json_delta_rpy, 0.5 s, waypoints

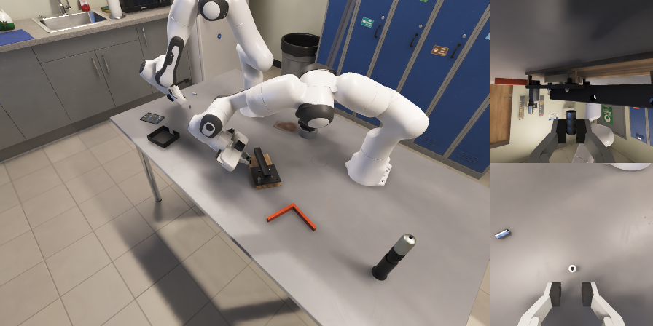R 340 -640 71, -61 21 -77, 34 94 -1, 24. L 440 -14 78, -42 76 -50, -88 -48 0, 11. Camera 1023 556 841, -51 -51 -69, -72 69 2

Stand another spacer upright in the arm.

{"right": {"position": {"x": 0.4, "y": 0.4, "z": 0.0}, "rotation": {"roll": 0.1, "pitch": -0.4, "yaw": 0.1}}, "left": {"position": {"x": -10.2, "y": 20.9, "z": -22.0}, "rotation": {"roll": -0.1, "pitch": 0.0, "yaw": 0.1}, "grip": 0.00}}
